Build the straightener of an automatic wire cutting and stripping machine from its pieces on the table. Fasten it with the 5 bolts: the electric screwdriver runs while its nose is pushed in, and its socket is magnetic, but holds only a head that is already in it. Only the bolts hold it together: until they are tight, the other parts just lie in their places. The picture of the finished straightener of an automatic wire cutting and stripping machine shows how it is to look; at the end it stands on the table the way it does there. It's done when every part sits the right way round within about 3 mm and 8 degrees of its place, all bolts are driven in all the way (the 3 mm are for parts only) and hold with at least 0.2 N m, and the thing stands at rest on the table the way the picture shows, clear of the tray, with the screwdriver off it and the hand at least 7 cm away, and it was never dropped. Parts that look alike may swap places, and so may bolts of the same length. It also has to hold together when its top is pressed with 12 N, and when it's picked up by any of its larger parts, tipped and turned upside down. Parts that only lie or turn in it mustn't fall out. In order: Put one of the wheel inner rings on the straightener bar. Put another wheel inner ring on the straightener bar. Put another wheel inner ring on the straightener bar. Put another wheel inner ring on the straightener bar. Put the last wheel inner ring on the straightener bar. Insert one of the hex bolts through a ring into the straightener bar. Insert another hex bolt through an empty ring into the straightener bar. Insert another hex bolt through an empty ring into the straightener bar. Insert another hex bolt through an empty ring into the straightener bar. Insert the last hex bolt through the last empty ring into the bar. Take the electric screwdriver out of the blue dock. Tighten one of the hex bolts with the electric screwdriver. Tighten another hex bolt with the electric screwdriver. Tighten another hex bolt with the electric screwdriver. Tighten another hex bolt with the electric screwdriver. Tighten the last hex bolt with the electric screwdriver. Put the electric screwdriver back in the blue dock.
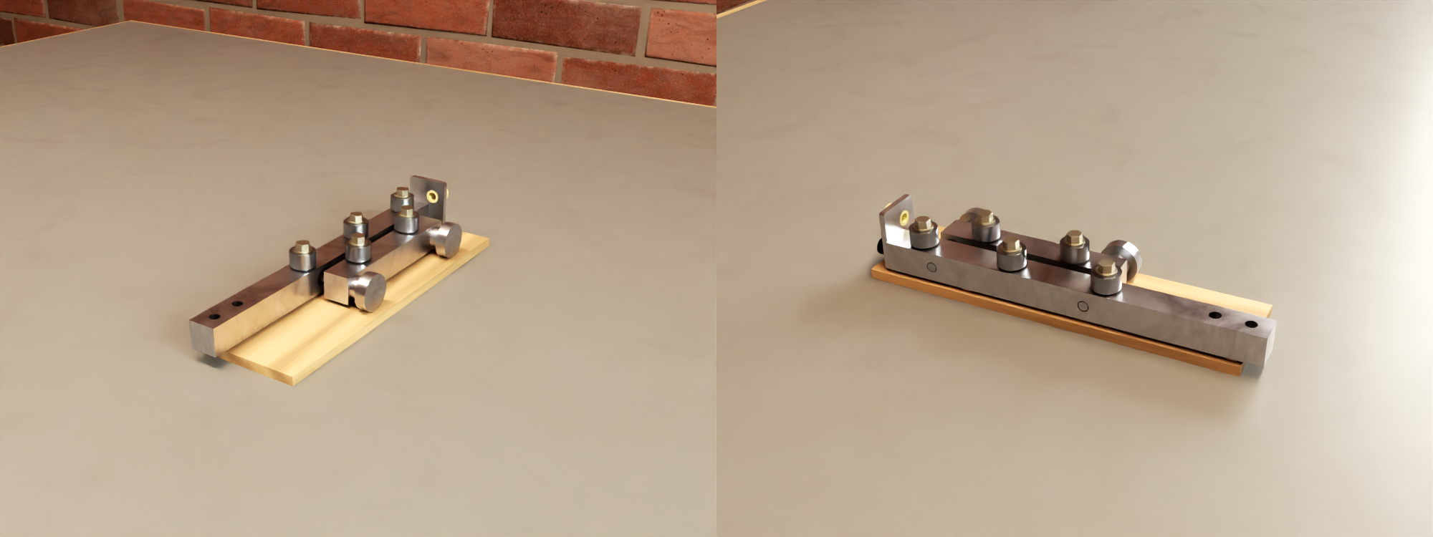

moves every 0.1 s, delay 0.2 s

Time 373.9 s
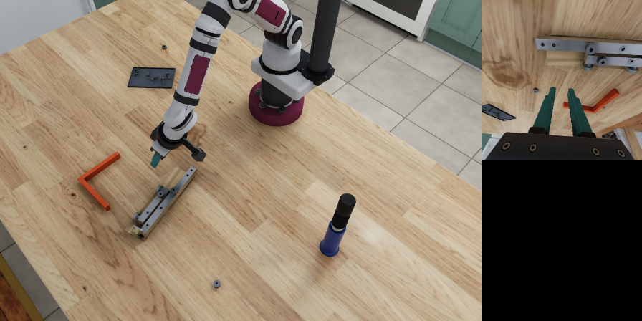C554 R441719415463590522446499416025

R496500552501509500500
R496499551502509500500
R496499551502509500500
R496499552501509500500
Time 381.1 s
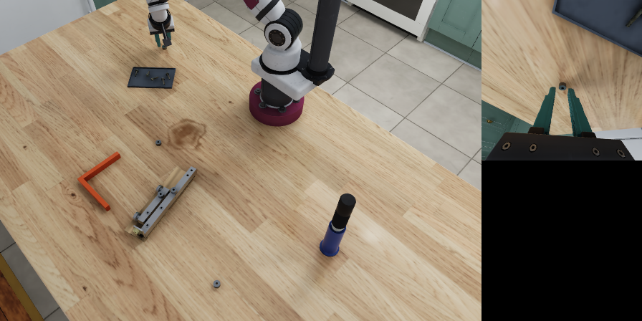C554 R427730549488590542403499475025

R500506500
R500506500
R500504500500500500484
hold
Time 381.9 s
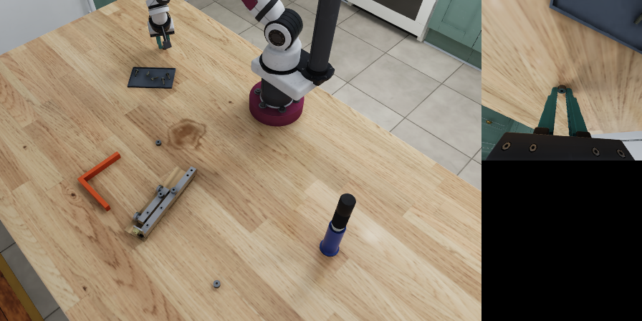C554 R427733550488590542403499475016

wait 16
R500499500
R500495500
R501490497
R502485489
R503484478
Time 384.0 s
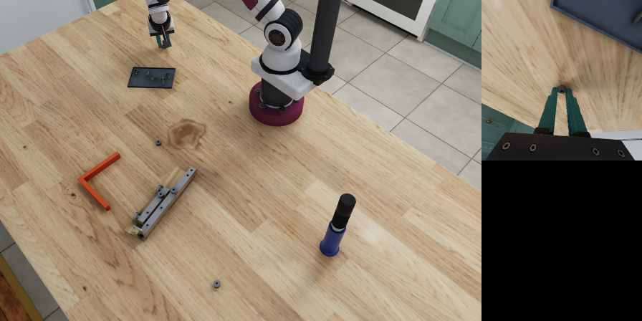C554 R427732550488590542403499475016

R505485464500500499500
R506488453
R506491447
R505493446
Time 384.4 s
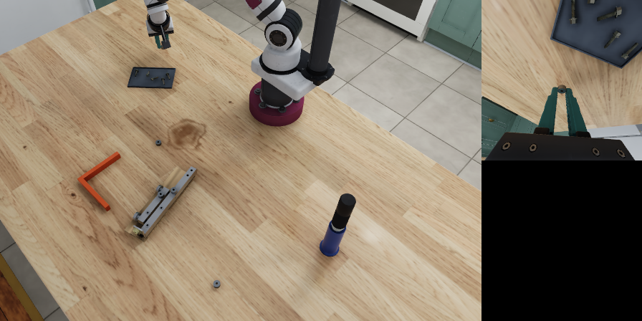C554 R428725538488590543403499475016

R505495446
R505497446
R506498446
R507499447499500499500
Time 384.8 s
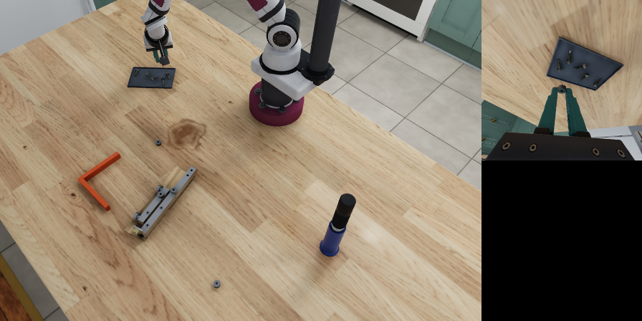C554 R431721515488589543403499475016

R506498447
R506497446
R507498446
R507499446
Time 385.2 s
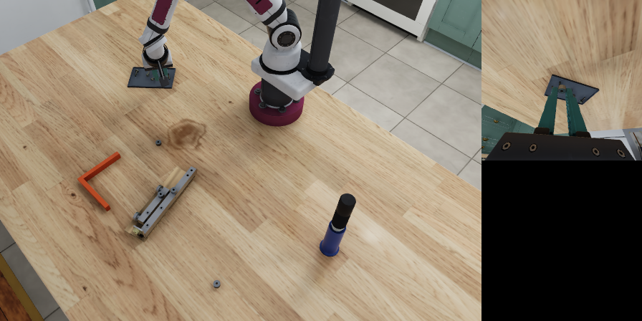C554 R433720491488589544403500475016

R506499447
R504499447
R504500446
R504500446
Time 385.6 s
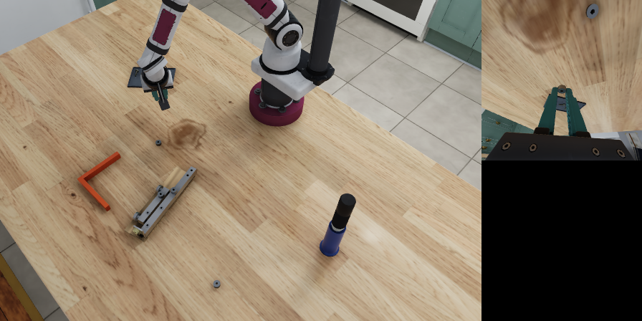C554 R436719468488589543403500475016

R505501446
R505501446
R504500446499500499500
R503500447
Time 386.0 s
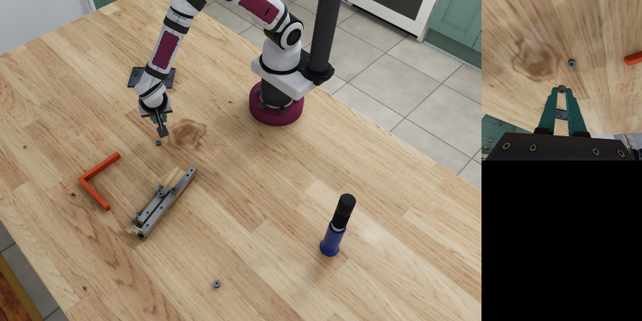C554 R439719445488589543403500475016

R505500447
R506500447
R506502446
R506503446
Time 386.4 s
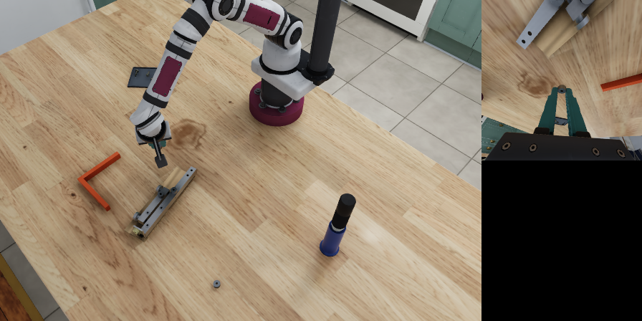C554 R441718424489589544403500475016

R507504446
R507505448
R505506453
R504506459
